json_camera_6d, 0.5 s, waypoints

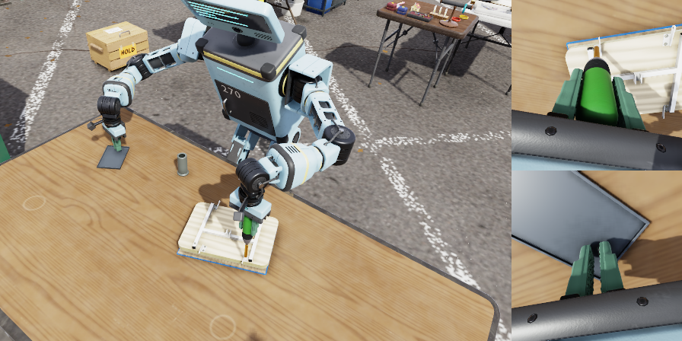R -594 -101 1692, -7 76 65, -69 -51 51, 9. L -23 169 1163, -7 75 66, -82 -42 39, 33. Base. Camera 1094, 7 -75 -65
{"right": {"position": [-0.594, -0.101, 1.692], "rotation": [-0.719, 0.415, -0.558, -0.692, -0.508, 0.514], "gripper": 0.009}, "left": {"position": [-0.023, 0.169, 1.163], "rotation": [-0.569, 0.511, -0.644, -0.820, -0.417, 0.392], "gripper": 0.033}, "base": [0.000, 0.000, 0.000]}

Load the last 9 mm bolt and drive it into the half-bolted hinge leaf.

{"right": {"position": [-0.583, -0.107, 1.698], "rotation": [-0.892, 0.245, -0.381, -0.447, -0.608, 0.656], "gripper": 0.008}, "left": {"position": [-0.023, 0.168, 1.163], "rotation": [-0.568, 0.509, -0.646, -0.820, -0.414, 0.395], "gripper": 0.023}, "base": [0.000, 0.000, 0.000]}
